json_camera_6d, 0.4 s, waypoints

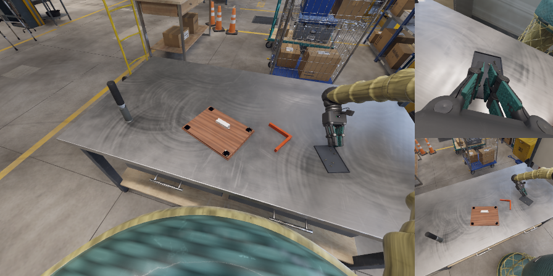R 591 22 778, -6 98 -16, -100 -6 4, 12. Camera 664, 0 -64 -77
{"arm": {"position": [0.591, 0.022, 0.778], "rotation": [-0.030, -0.167, -0.986, -0.998, -0.058, 0.041], "gripper": 0.012}}

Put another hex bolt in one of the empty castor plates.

{"arm": {"position": [0.590, 0.038, 0.787], "rotation": [-0.036, -0.175, -0.984, -0.998, -0.051, 0.046], "gripper": 0.012}}
